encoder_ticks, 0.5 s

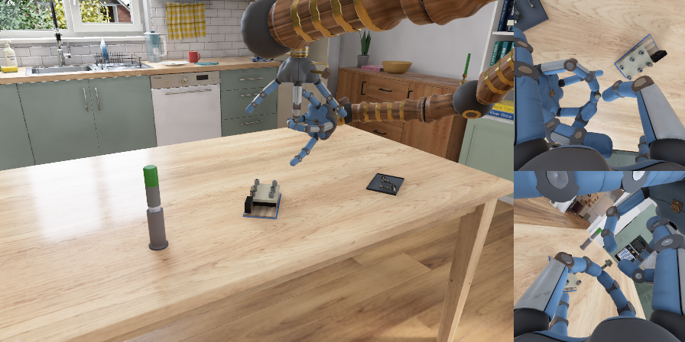R joints 48 48 -75 58 138 -82 -11, 742 -162 205, 0 100 0, 100 0 0, 0, tips 0 -9 163, 115 0 177, 0 8 161, -115 0 177. L joints -1 77 -79 65 73 -94 14, 741 -161 241, 0 0 -100, -65 76 0, 21, tips 0 20 162, 143 0 160, 0 -20 163, -146 0 158. Torso joints 384. Base. Camera 19 726 524, 66 -65 -38, -70 -71 0
2598,2599,1198,2712,3624,1114,1925,0,0,-9,163,115,0,177,0,8,161,-115,0,177,2038,2927,1146,2787,2884,979,2211,21,0,20,162,143,0,160,0,-20,163,-146,0,158,384,0,0,2048

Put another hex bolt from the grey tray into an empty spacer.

2598,2599,1198,2712,3624,1114,1926,0,0,-5,159,115,0,177,0,2,156,-115,0,177,2033,2913,1143,2779,2872,992,2208,21,0,20,162,147,0,156,0,-21,163,-145,0,158,384,0,0,2048
